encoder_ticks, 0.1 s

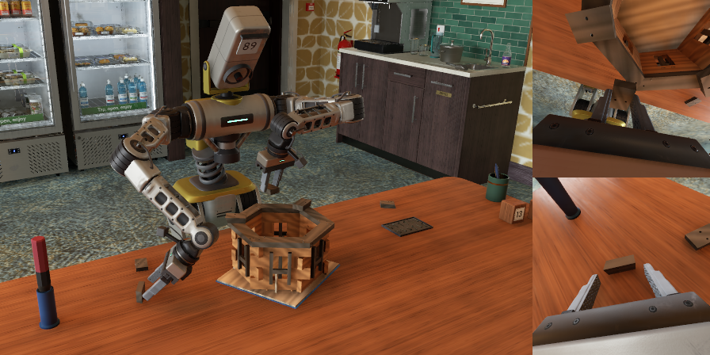R joints 90 43 -128 81 -100 94 -19, 404 -422 35, -35 -61 -71, -87 49 0, 77. L joints 101 14 -93 96 118 -90 88, 334 -12 220, -31 -2 -95, 11 -99 -2, 33. Torso joints 376. Base. Camera 1688 -857 827, -80 49 -34, 52 85 1
3071,2537,592,2974,905,3123,1828,77,3198,2206,986,3144,3396,1028,3054,33,376,0,0,2048

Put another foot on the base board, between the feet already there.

3061,2534,594,2967,903,3118,1829,77,3177,2129,969,3053,3395,1021,2951,23,381,0,0,2048
